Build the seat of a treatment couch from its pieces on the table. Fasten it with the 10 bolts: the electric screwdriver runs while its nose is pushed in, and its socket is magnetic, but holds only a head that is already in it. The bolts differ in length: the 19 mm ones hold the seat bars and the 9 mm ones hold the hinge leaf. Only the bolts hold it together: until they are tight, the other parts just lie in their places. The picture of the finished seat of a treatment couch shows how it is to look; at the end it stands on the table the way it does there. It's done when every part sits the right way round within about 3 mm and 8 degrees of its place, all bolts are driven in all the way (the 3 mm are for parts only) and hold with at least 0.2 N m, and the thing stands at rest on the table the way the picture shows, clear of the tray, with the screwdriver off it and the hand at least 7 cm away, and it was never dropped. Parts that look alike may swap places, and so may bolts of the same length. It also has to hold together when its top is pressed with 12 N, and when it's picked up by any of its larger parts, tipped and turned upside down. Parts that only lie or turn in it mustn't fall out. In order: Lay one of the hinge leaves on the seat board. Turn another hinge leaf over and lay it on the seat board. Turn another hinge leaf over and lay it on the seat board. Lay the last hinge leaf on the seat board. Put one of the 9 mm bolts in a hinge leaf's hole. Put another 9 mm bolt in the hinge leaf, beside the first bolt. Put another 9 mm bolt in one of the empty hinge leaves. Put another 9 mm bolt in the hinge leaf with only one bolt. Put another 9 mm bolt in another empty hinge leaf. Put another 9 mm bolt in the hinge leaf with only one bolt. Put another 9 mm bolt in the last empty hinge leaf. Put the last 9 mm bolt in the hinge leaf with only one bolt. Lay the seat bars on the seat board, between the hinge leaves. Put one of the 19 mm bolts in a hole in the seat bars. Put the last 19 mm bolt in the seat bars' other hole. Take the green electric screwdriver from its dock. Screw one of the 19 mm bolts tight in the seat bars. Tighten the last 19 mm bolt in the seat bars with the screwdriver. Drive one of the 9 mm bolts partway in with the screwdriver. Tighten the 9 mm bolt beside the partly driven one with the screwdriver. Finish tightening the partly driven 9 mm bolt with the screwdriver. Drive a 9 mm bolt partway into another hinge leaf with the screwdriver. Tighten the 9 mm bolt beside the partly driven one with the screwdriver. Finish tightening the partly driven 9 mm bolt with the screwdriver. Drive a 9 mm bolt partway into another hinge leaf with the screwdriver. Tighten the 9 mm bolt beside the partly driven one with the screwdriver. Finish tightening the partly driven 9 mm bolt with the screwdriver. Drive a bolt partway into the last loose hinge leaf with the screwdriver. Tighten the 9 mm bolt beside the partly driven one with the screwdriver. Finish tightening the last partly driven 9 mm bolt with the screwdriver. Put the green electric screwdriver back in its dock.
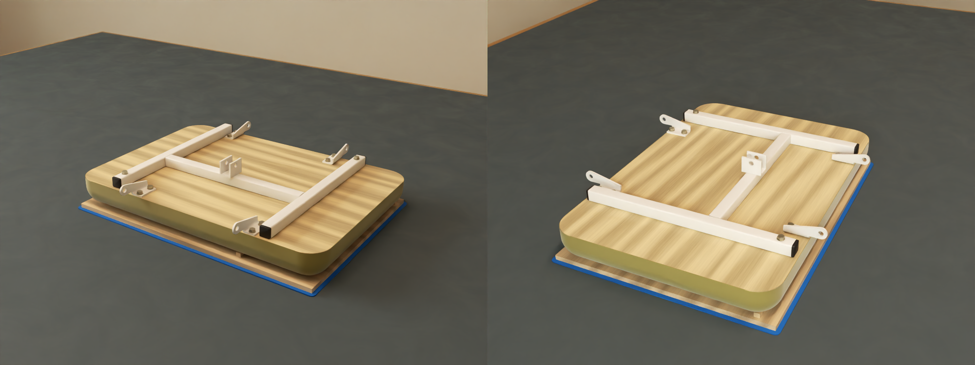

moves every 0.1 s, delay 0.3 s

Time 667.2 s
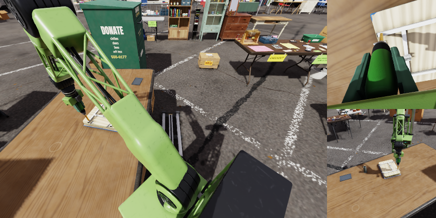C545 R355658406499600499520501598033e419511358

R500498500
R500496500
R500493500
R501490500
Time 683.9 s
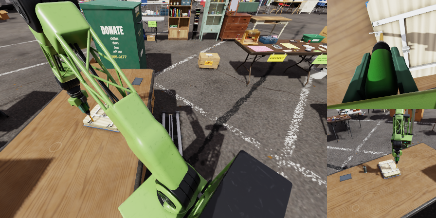C545 R364658405499600499520501598033e424507358

R494496495
R492499493
R490499492
R489499491
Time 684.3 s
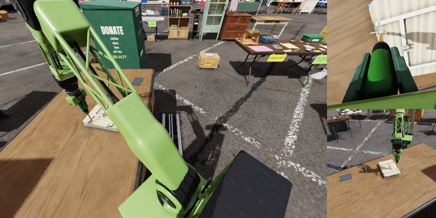C545 R362655404499600499520501598033e424506356

R490500492
R491501493
R494503495
R497505498
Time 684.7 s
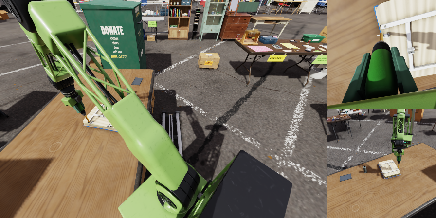C545 R358655400499600499520501598033e421507354

R499507500
R500507500
R501506499
hold
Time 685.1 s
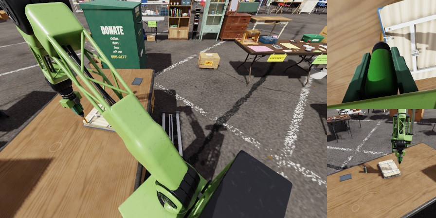C545 R356658399499600499520501598033e419508354

R501501500
R502500500
R502499500
R502498500
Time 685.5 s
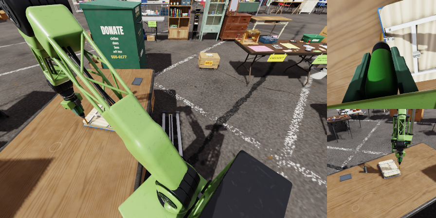C545 R356659399499600499520501598033e419509354

R502499500
R502500499
R502500499
R502499499
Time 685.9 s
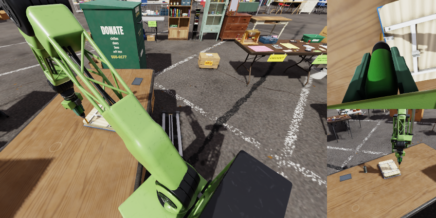C545 R357660399499600499520501598033e419509354

R502499500
R502499500
R502499500
hold
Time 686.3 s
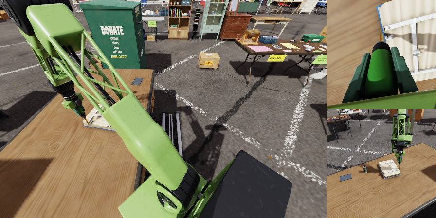C545 R358660398499600499520501598033e419509354

R501499500
R501499500
hold
hold
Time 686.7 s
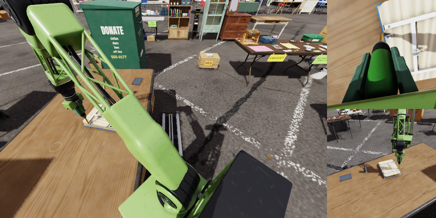C545 R359660398499600499520501598033e420508354

hold
hold
hold
hold
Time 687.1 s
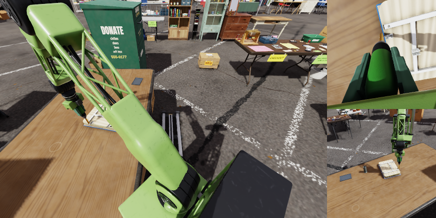C545 R359660398499600499520501598033e420508354

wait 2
R500498500
R499497500
R499495500
R499493500
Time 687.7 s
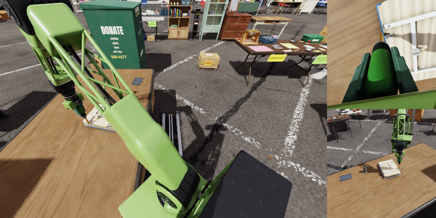C545 R359660398499600499520501598033e420508354

R499491500
R500491500
R500491500
R500493500
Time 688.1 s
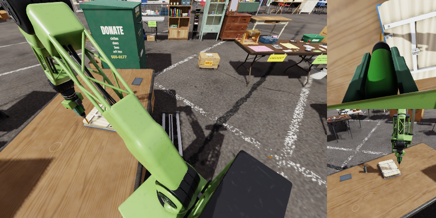C545 R358658399499600499520501598033e421507354

R500496500
hold
hold
hold
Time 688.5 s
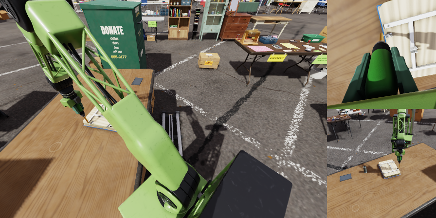C545 R358655399499600499520501598033e422506353

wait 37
R501499500
R502500501
R505501502
R508502504
R510503505
R509505504
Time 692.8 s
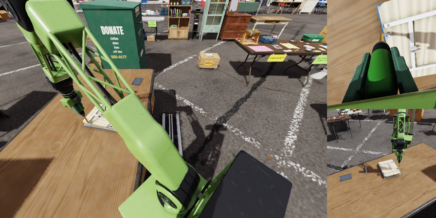C545 R359655399499600499520501598033e422506353

R506506503
R502506501
R500504500
R500502500
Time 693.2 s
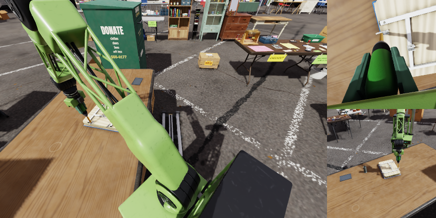C545 R363657401499600499520501598033e423506355

R501501500
R500501500
R500501500
R500501500
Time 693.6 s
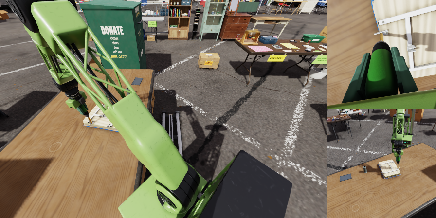C545 R363659401499600499520501598033e423507356

hold
hold
hold
hold
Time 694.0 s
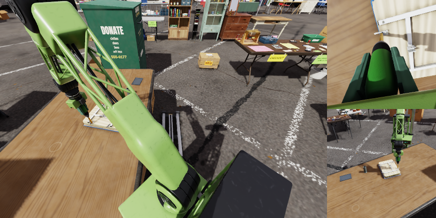C545 R363660401499600499520501598033e422508356

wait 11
R500501500
R500502500
R500503500
R500504500
hold
R500503500
R500503500
hold
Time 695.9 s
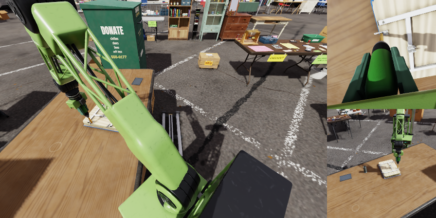C545 R363660401499600499520501598033e422508356

R500503500
hold
R500503500
hold
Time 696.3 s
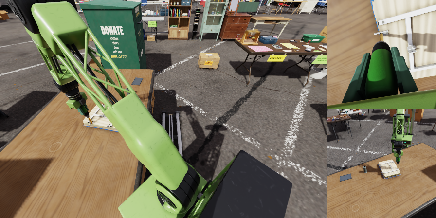C545 R363660401499600499520501598033e422508356

R500503500
hold
hold
R500503500
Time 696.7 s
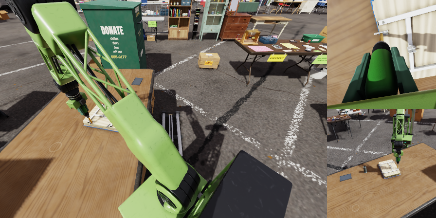C545 R363660401499600499520501598033e422508356

hold
hold
hold
R500503500
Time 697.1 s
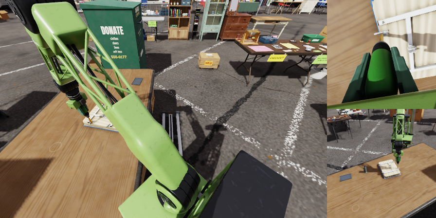C545 R363660401499600499520501598033e422508356

hold
hold
hold
hold
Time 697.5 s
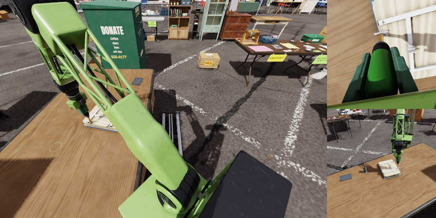C545 R363661401499600499520501598033e422508356

R500503500
hold
hold
hold
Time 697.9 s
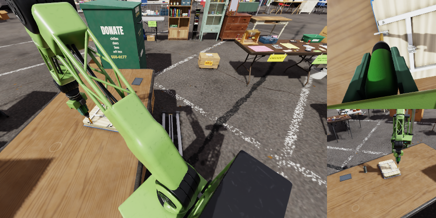C545 R363661401499600499520501598033e422508356

R500503500
hold
hold
hold
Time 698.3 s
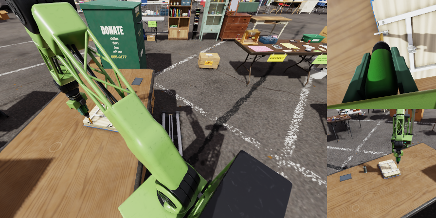C545 R363661401499600499520501598033e422508356

R500503500
hold
hold
R500503500
